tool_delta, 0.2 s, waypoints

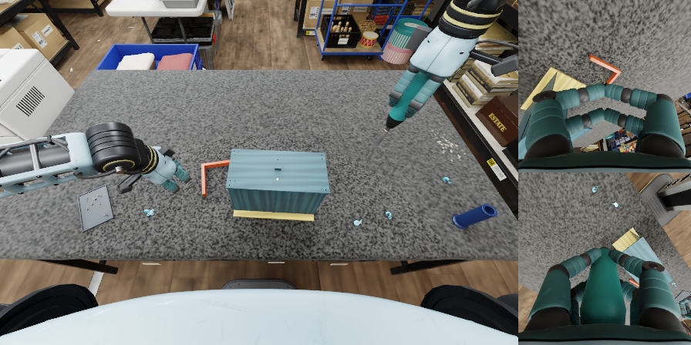R 290 278 333, 1 100 0, -71 0 -71, 8, tips 21 -11 129, 19 13 129, -19 7 128, -19 -8 128. L -225 477 296, 8 93 36, -68 -22 70, 0, tips 19 6 109, 19 -6 109, -19 -6 109, -19 5 109. Base. Head 0 58. Camera 1437, 0 85 53, 100 0 0

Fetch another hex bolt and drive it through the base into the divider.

R500500499500500500492t497522488i500467478m500472479r500528480 L442454503513488517500t500497498i500505497m500505497r500495497 B500500500
